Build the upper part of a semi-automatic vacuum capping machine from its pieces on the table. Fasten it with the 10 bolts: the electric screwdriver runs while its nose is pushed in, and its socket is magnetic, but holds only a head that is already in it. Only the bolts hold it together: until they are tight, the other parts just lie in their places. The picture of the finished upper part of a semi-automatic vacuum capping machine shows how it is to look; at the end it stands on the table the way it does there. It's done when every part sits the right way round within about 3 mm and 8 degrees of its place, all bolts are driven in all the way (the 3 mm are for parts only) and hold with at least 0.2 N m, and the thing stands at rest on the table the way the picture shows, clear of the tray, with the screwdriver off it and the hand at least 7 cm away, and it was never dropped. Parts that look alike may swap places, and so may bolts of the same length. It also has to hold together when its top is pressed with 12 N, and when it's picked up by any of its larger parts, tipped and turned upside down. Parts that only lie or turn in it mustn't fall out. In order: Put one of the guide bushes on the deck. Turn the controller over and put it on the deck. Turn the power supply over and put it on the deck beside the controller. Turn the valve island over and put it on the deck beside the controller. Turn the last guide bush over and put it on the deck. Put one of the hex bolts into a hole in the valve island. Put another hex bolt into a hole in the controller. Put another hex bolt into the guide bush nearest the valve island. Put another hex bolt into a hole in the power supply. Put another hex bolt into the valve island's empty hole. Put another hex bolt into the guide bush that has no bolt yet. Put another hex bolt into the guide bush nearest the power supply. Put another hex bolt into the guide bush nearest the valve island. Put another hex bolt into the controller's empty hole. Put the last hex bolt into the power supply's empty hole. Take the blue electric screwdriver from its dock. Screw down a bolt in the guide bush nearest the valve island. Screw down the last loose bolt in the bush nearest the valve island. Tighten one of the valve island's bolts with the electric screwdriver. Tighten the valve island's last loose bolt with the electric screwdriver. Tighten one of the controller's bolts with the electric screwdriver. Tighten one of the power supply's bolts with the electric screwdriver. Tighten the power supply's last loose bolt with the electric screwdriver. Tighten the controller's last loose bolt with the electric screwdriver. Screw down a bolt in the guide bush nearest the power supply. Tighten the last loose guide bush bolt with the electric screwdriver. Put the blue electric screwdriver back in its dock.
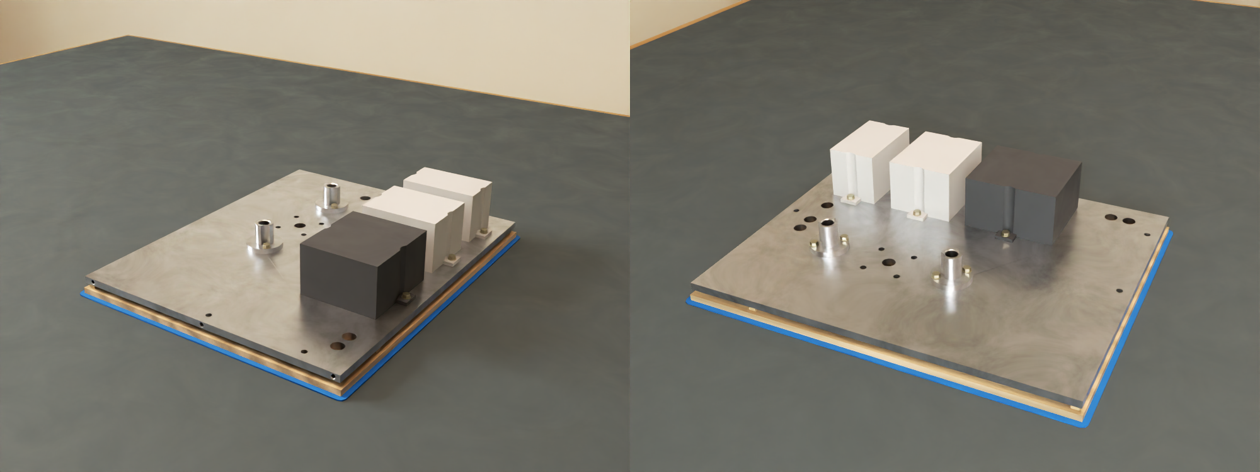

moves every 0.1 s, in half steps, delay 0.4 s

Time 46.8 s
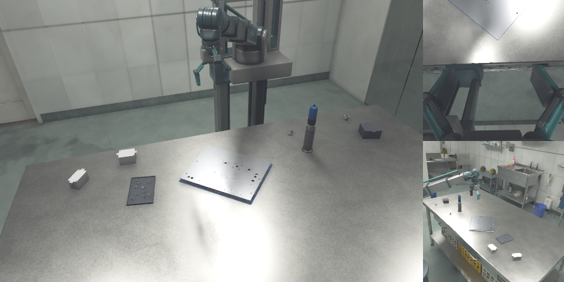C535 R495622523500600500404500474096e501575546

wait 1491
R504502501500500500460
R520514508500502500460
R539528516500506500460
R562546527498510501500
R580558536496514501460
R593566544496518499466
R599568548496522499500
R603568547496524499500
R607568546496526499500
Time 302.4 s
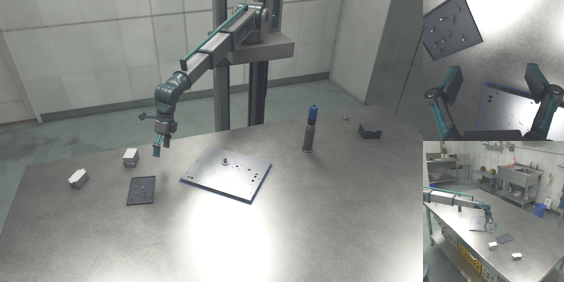C535 R442682502481596482525523594083e465625534

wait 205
R500500500500500500503
R499492503500496500500
R494478506498488501500
R489462510497478503500
R484448514497468503500
R482444515498460505500
R482444517498456505500
R482448517496454508500
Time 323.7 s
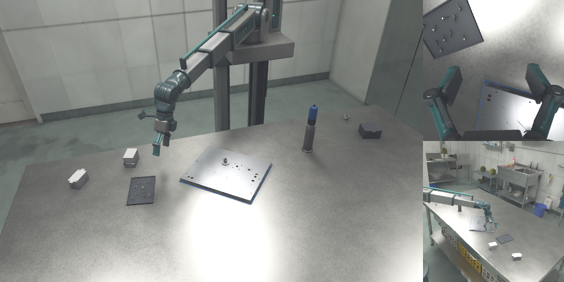C535 R441679502482596480520523595086e464622536

R484448516496454508500
R486450513494454508500
R487454513494456508500
R486454513495456510500
R486454513495456510500
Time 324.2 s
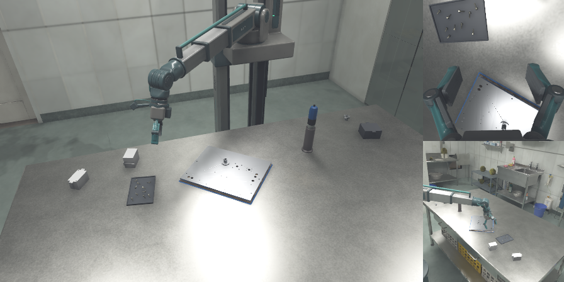C535 R438668506485595473489526596086e460613543

R487454513496456512500
R486454515494456513500
R484454516494458515500
R483452519493458515500
R484454516494464513500
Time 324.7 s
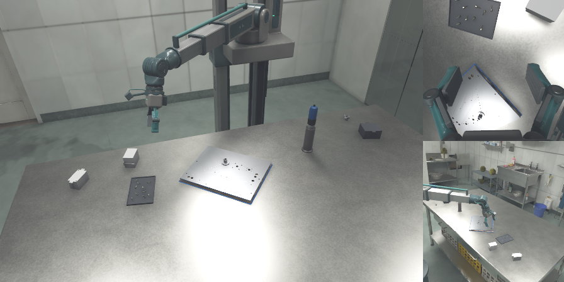C535 R435658508488593465458527587086e456606549

R484456514494468513500
R487462511495476510500
R491472510496484508500
R496482506498490505500
hold
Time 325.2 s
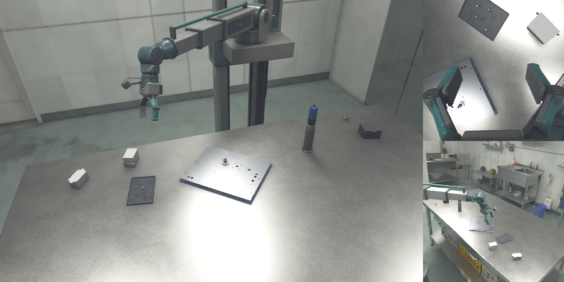C535 R432648512490590458433525570086e452598556

hold
hold
hold
hold
hold
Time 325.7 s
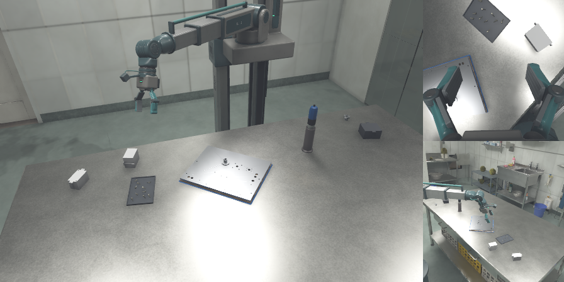C535 R431644513490589456427523564086e451596558

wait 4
B500498500
B500489500
B500474500
R496502499 B500459500
B500447500
B500442500
B500443500
B500449500
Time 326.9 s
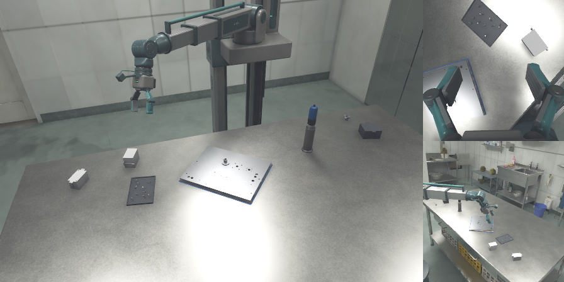C535 R422644511490589456427523564086e443596556

B500461500
B500476500
hold
hold
hold
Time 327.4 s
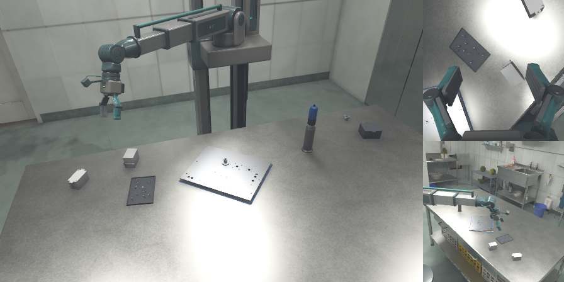C535 R395645504490589456427524564086e416596549

hold
hold
hold
hold
hold
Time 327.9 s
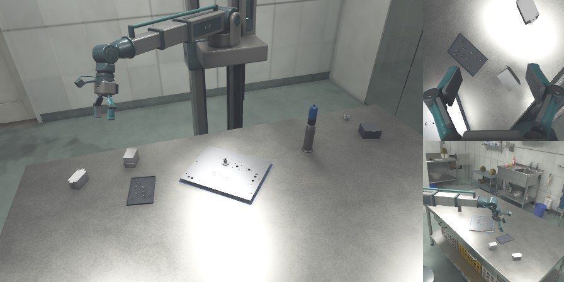C535 R394644503490589456427523564086e415596548

hold
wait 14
R497512503501494502500
R492526509503486503500
R486546515504474505500
R484558520504464507500
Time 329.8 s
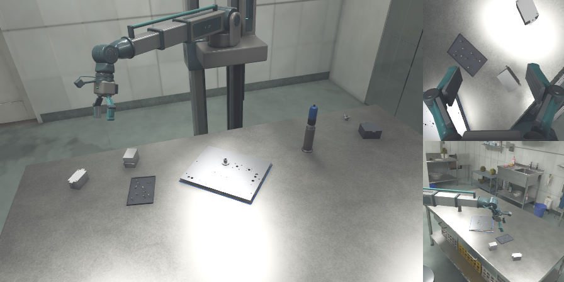C535 R394644503490589456427523564086e414596548

R484564520503458508500
R487562517501454510500
R487558517499452511500
R485556518498452513500
R486554520498452511500
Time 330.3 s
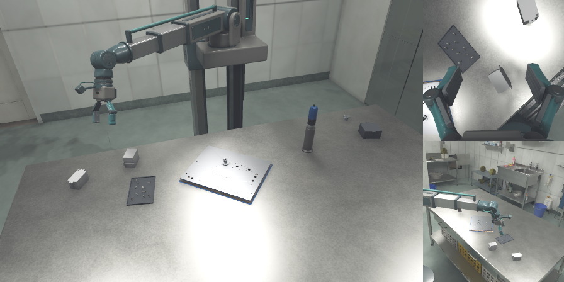C535 R391653506495590456415519550086e410603551

R485552518496454512500
R485552518496454512500
R485554518494454513500
R483558519494454513500
R483560519494456513500
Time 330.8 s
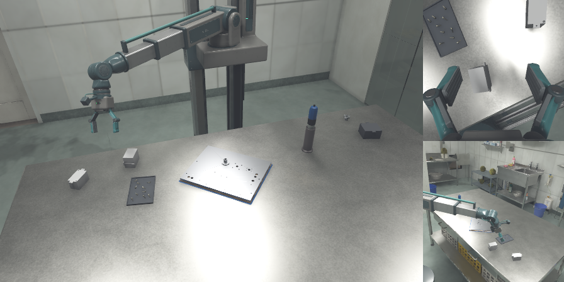C535 R389665510502589455402512518086e403613554

R483556519493462511500
R484550516494468508500
R487540513496476506500
R491530510498482505500
R496518506
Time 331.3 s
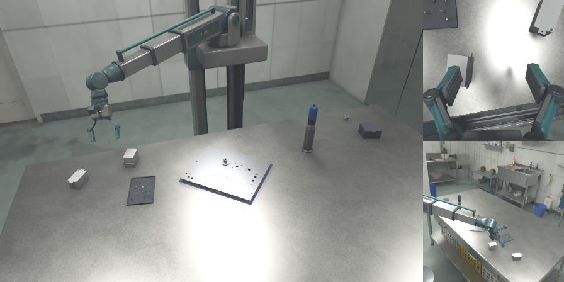C535 R385677513509588453401503486086e397624558

hold
hold
hold
hold
R500500500
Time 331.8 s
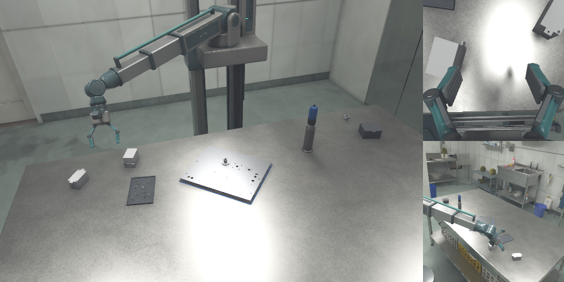C535 R383683515512587452404499474086e394630560

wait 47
R503498501500502500500
R509492501506510498500
R519486500512520498500
R527484497518532498500
R533486497520538497500
R532490500521544499500
R532492500521544499500
R530494500520546502500
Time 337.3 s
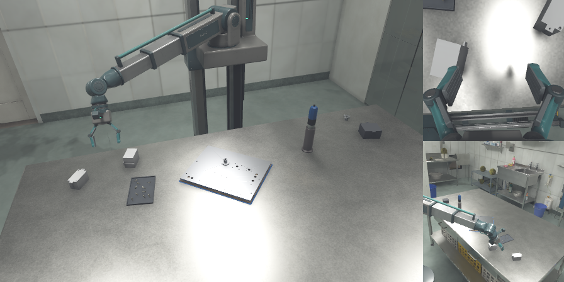C535 R386681515509589456402501483086e398627558

R530496500518546502500
R528496501516546503500
R527498499515546506500
R527498499513548506500
R527498497511548509500
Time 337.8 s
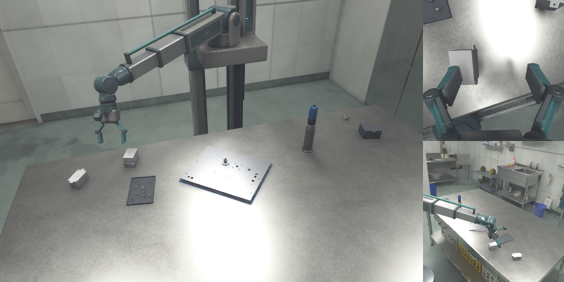C535 R392679515497595468401502515086e409623553

R525498500508548510500
R525498500506548511500
R525500500505546513500
R525502500503546514500
R527504497501546516500
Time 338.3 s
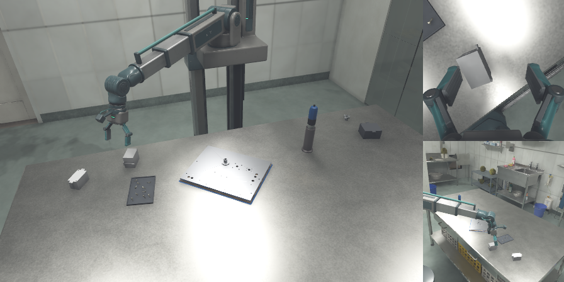C535 R398679515484597480412495547086e421621547

R525504498498546518500
R525504498496546518500
R523504499494546519500
R525506498492544520500
R525508498490544520500
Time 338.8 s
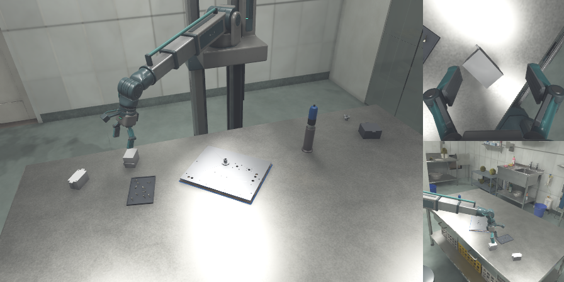C535 R403679514469594489433486573086e433623542

R525512500489542523500
R523516500487542524500
R523522500487540524500
R519524500485540524500
R515528499483538525500
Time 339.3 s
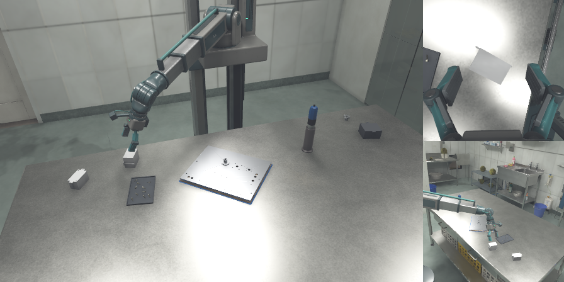C535 R408681514453588497462483591086e445627539

R506532500481538525500
R500534500479536526500
R492542503481534524500
R484556503485524518500
R480566503491514510500
